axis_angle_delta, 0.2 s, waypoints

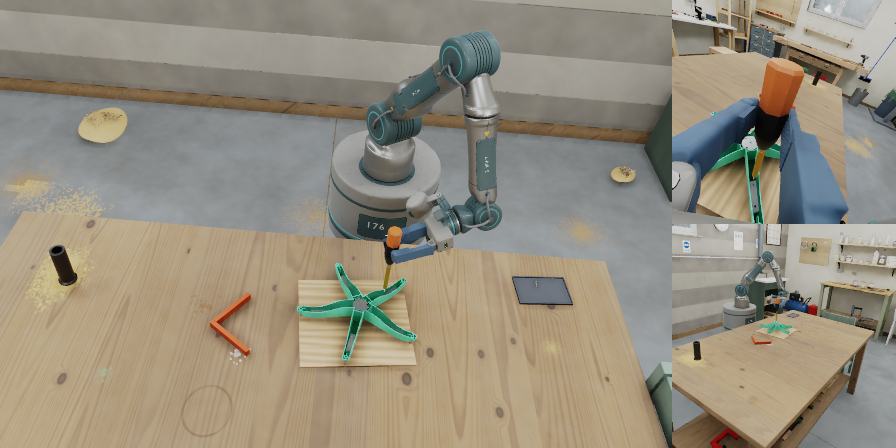R 462 -4 206, 33 -91 -24, -94 -34 0, 31. Base. Camera 1503 -129 1283, -71 -1 -70, -6 100 6

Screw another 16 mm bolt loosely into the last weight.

position: -0.4 0.3 -0.6; rotation: 0.16 -0.87 -0.46 0.1; gripper: 2.2
base: 0.0 0.1 0.0
